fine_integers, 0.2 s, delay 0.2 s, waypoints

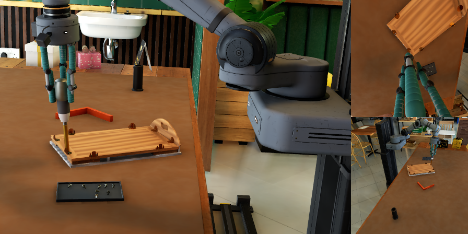R 613 -120 177, -5 -7 -100, -85 -52 8, 37. Base. Camera 337 1227 528, -1 -96 -28, -100 -1 6
61345,-11956,17740,26716,-14880,-225,3661,0,0,0

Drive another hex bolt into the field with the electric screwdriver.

60901,-12157,17266,26964,-15011,-19,1972,5,22,1
